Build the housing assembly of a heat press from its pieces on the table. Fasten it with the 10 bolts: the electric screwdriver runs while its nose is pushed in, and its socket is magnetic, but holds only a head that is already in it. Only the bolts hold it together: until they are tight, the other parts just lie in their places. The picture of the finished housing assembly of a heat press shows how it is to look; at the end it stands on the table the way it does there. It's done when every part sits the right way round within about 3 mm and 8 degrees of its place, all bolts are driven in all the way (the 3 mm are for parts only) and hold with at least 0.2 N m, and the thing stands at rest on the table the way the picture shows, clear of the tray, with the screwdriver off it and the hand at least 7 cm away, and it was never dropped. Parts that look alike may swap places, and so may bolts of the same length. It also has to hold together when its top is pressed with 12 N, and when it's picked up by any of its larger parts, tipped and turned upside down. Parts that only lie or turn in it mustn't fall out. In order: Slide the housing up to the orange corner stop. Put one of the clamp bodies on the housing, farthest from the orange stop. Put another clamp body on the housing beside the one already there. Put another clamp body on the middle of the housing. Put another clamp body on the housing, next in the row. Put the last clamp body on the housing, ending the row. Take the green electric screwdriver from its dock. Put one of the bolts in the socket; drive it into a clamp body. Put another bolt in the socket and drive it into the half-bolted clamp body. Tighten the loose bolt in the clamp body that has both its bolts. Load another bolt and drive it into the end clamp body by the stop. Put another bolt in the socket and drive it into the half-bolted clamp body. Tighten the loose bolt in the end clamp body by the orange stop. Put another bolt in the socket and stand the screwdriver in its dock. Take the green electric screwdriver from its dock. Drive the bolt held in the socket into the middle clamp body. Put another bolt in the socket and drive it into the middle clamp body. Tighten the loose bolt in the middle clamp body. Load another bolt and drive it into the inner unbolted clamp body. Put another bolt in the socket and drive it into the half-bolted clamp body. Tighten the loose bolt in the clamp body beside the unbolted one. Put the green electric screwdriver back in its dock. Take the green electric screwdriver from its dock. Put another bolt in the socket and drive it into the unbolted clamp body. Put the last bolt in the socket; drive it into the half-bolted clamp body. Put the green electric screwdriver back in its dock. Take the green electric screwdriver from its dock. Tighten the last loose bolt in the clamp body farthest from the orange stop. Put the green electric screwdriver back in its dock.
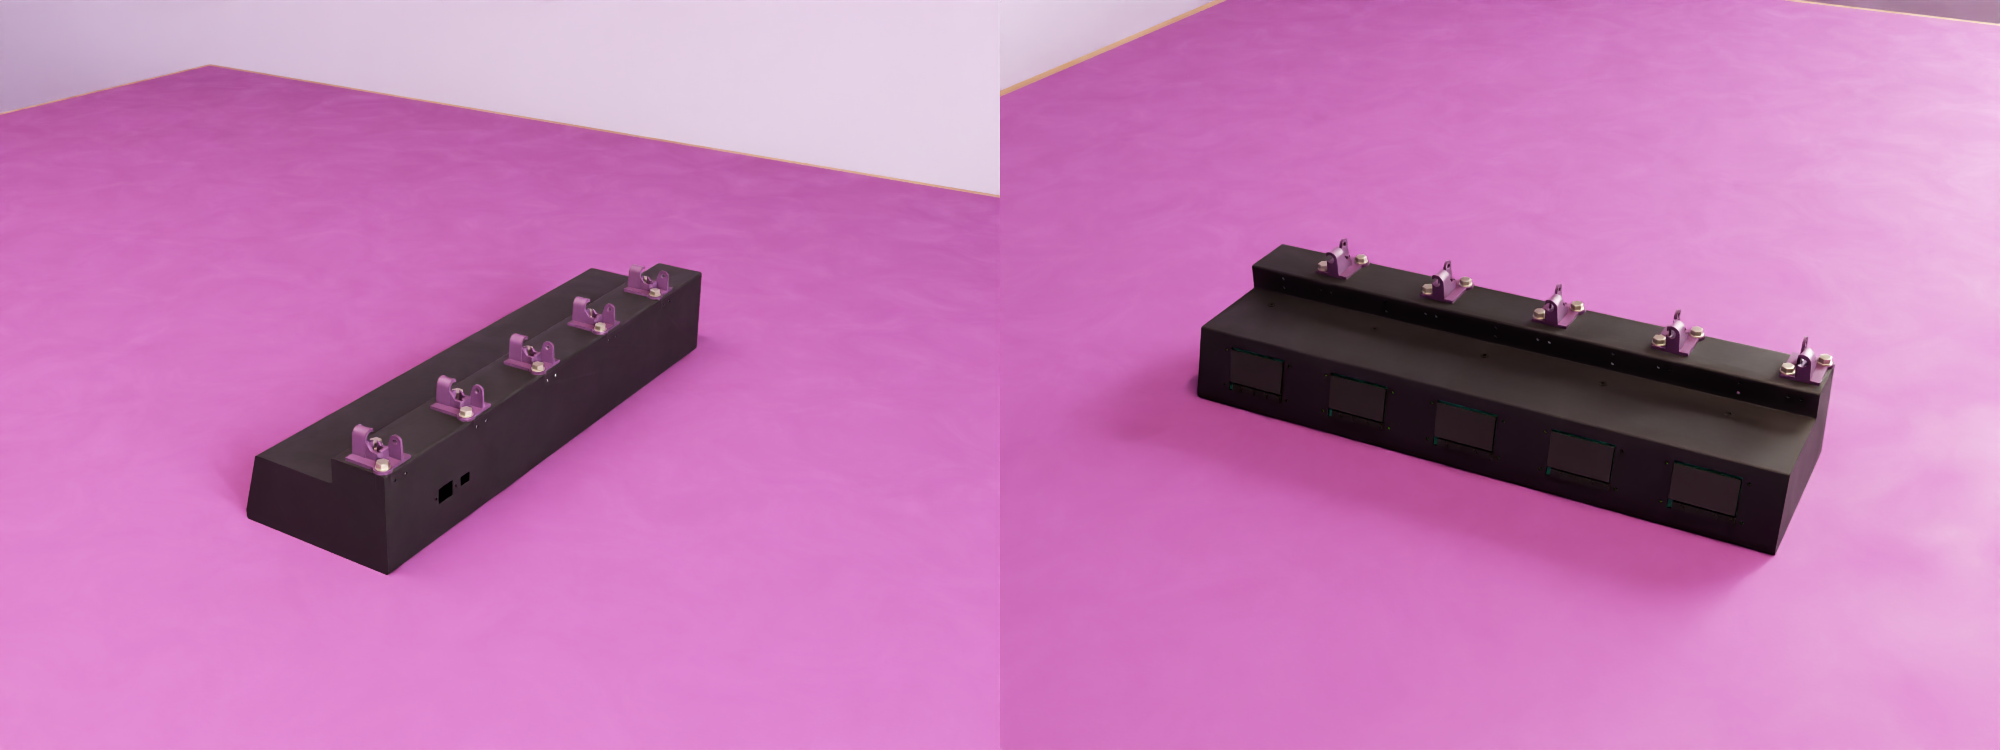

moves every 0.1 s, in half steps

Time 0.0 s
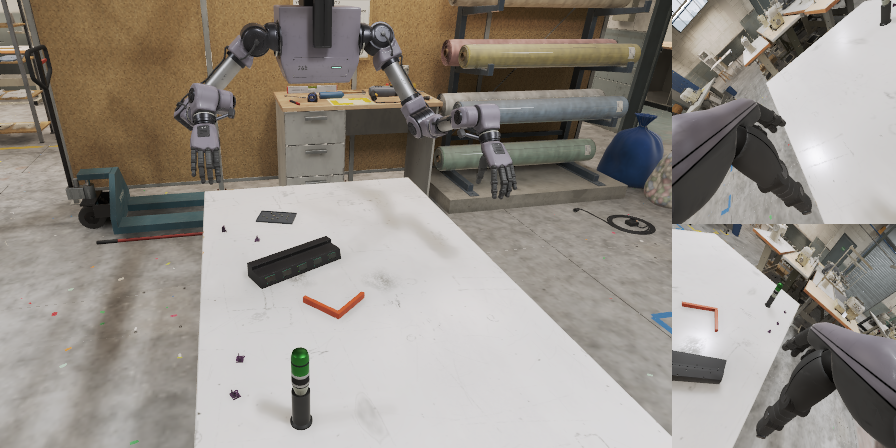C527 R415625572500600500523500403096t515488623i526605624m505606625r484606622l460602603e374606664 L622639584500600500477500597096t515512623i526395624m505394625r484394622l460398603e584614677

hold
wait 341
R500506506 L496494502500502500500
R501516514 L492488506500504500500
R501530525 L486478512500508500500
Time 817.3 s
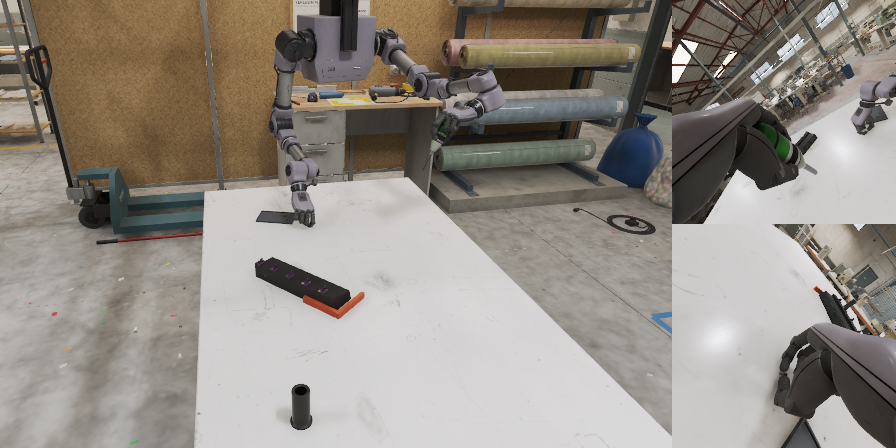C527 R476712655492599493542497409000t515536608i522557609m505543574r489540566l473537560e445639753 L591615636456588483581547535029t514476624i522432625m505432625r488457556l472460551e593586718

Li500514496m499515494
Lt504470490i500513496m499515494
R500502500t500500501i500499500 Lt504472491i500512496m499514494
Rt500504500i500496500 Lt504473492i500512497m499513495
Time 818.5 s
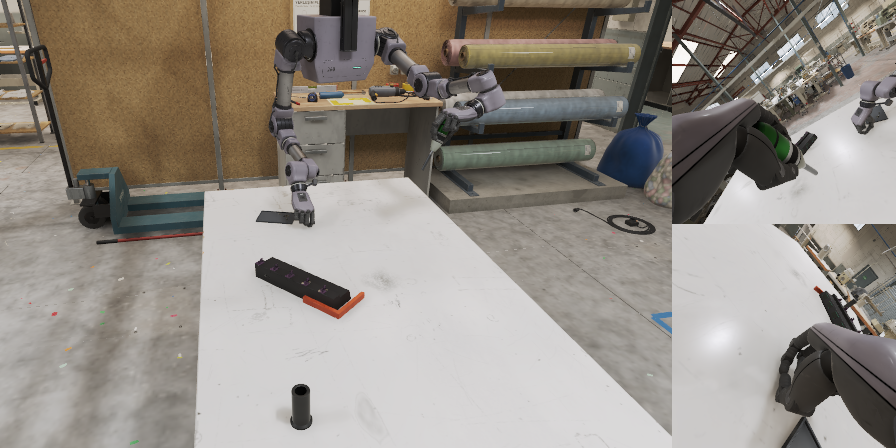C527 R476712655492599493542497409000t515540607i521552609m505543571r489540563l473537557e445639753 L591615636456588483581547535029t515476624i522432626m505432626r488457556l472460551e593586718

Rr500501498l500501498 Lt504466487i500516495m499517493
Lt504468488i500515495m499516493
Rt501502499i500498499 Lt504470490i500514496m499515494
Rt501503499i500497499m500500498r500500499l500501499 Lt503472490i500513496m499514494
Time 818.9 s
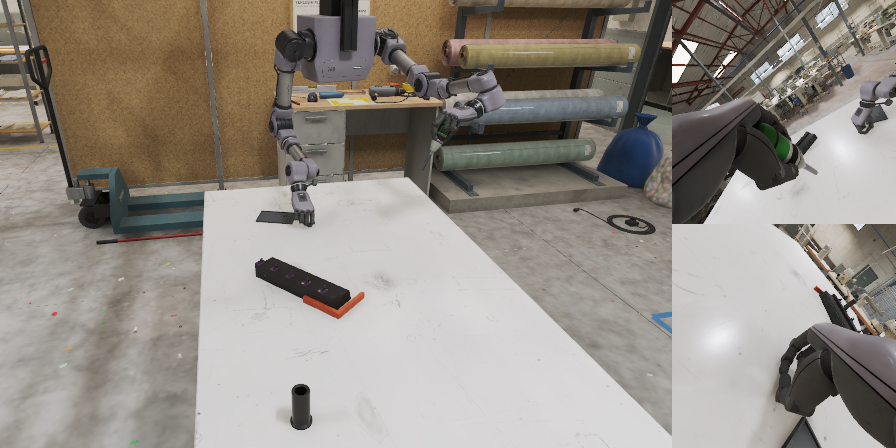C527 R476712655492599493542497409000t515540607i521552609m505543569r489541561l473538555e445639753 L591615636456588483581547535029t515476624i522432625m505432626r488457556l472460551e593586718

R501498499r500501498 Lt503472491i500513497m499514495
R501492499 Li500512497m499514495
R501486499i500497498m500501499l500500499 Lt503470490i500513496m499514494
R500482500t501504498 Lt503471490i500513496m499514494
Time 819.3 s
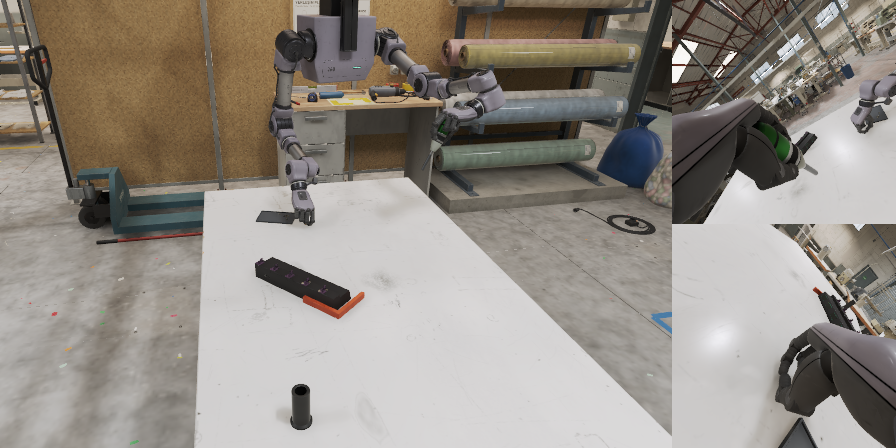C527 R476710655492599493542497409000t515540608i521551609m505544567r488542559l473539554e444639753 L591615636456588483581547535029t515476624i522432625m505432626r488457556l472460551e593586718

R500478500 Li500513496m499514494
R500478500 Lt504467488i500515496m499516493
R500480500 Lt504465486i500516495m499517492
R501484499 Lt504464486i500517495m499518492
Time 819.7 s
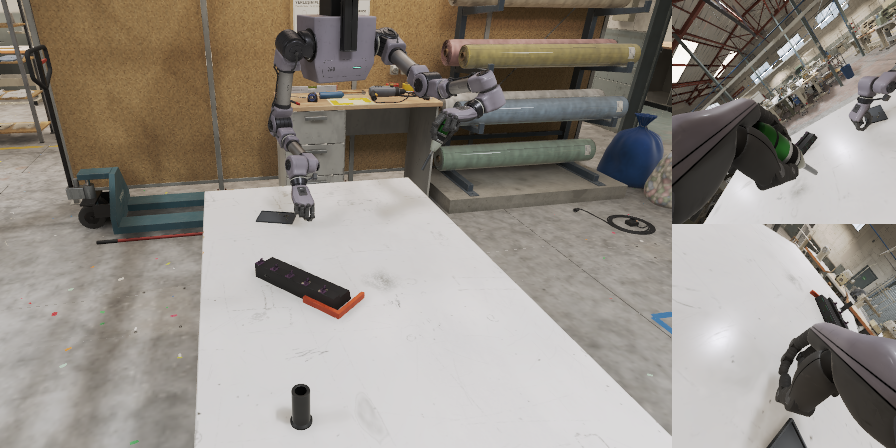C527 R476705655492599493542497409000t515540608i521551609m505544566r488542559l473539554e444638754 L591615636456588483581547535029t515476624i522432625m505432625r488457556l472460551e593586718

R499492499 Li500517495
R499496499 Li500517495
R500498500 Lt504465487i500516495m499517493
Lt504467488i500515496m499516494
Lt504468489i500514496m499516494
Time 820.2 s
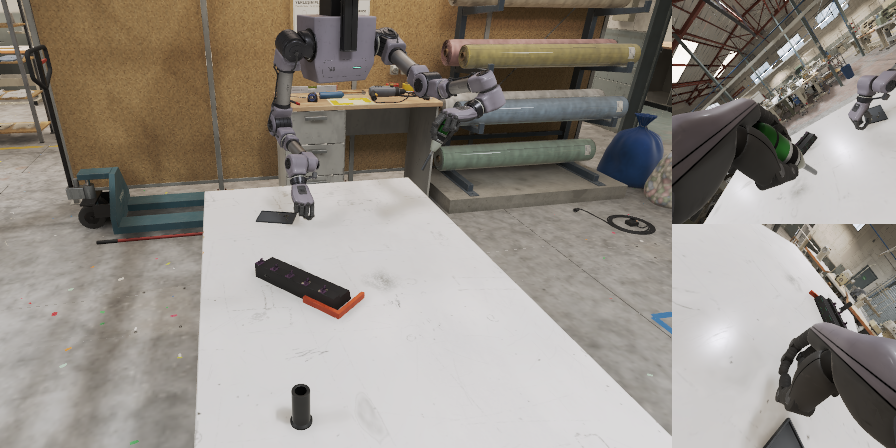C527 R476705655492599493542497409000t515540608i521551609m505544566r488542559l473539554e443638754 L591615636456588483581547535029t514476624i522432625m505432625r488457556l472460551e593586718

Lt504469489i500514496m499515494
Lt504470490i500513496m499515494
R501500499 Lt504471490i500513496m499514494
Li500513496m499514494
